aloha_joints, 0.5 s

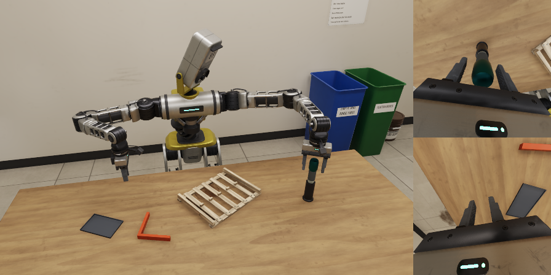R joints 73 82 -68 126 -89 95 -46, 330 -330 132, 0 0 -100, 100 0 0, 30. L joints 109 64 -109 70 -81 90 -23, 488 470 168, 3 -1 -100, -48 -88 0, 66. Torso joints 330. Base. Camera 1446 -113 931, -86 12 -50, 15 99 -4
[1.904, 1.109, -1.899, 1.225, -1.408, 1.568, -0.403, 0.60, 1.266, 1.431, -1.183, 2.201, -1.554, 1.662, -0.808, 0.27, 0.330, 0.000, 0.000, 0.000]

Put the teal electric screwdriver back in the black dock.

[2.019, 1.073, -1.943, 1.179, -1.373, 1.651, -0.419, 0.60, 1.271, 1.430, -1.178, 2.201, -1.548, 1.670, -0.807, 0.27, 0.327, 0.000, 0.000, -0.001]
